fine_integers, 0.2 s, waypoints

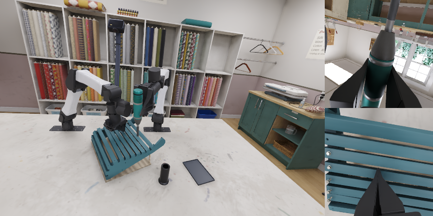R 244 76 106, -12 11 -99, 69 72 0, 0. L 423 143 296, 85 -48 -22, 49 87 -3, 37. Camera 990 135 556, -91 18 -37, 15 98 11
24377,7552,10616,-11159,-27713,-915,0,42300,14298,29597,4358,17541,-3877,3723

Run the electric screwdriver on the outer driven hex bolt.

24387,7538,10616,-11132,-27721,-908,0,42298,14299,29588,4357,17536,-3878,2723
